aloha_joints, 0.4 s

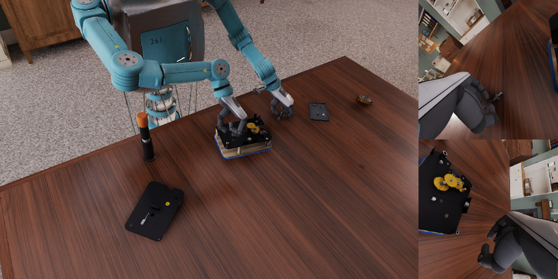R joints 86 5 -97 83 42 -78 38, 544 9 906, 19 -48 -86, 78 60 -16, 7, tips 18 31 107, 18 62 108, 7 44 74. L joints 6 31 -12 107 1 -74 54, 452 355 760, 0 0 -100, -84 -54 0, 5, tips 18 -32 107, 18 -61 108, 6 -43 74. Torso joints 310. Base. Camera 1174 -472 1698, -59 38 -72, 54 84 0
[0.104, 0.536, -0.215, 1.861, 0.011, -1.294, 0.940, 0.05, 0.018, -0.032, 0.107, 0.018, -0.061, 0.108, 0.006, -0.043, 0.074, 1.506, 0.081, -1.695, 1.456, 0.725, -1.358, 0.667, 0.07, 0.018, 0.031, 0.107, 0.018, 0.062, 0.108, 0.007, 0.044, 0.074, 0.310, 0.000, 0.000, 0.000]

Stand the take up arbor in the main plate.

[0.104, 0.537, -0.217, 1.860, 0.010, -1.295, 0.941, 0.01, 0.018, -0.037, 0.107, 0.019, -0.056, 0.108, 0.006, -0.043, 0.074, 1.506, 0.081, -1.696, 1.456, 0.725, -1.357, 0.667, 0.07, 0.018, 0.031, 0.107, 0.018, 0.062, 0.108, 0.007, 0.044, 0.074, 0.310, 0.000, 0.000, 0.000]
